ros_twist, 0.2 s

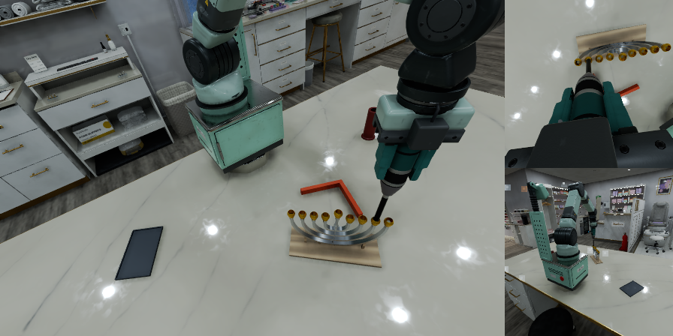R 509 53 1039, 0 0 -100, -67 -74 1, 37. Camera 637 -253 1330, -67 29 -68, 51 84 -15

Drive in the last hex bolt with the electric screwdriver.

twist: {linear: {x: 0.001, y: 0.000, z: 0.069}, angular: {x: 0.00, y: 0.00, z: 0.27}}
gripper: {position: 0.021}
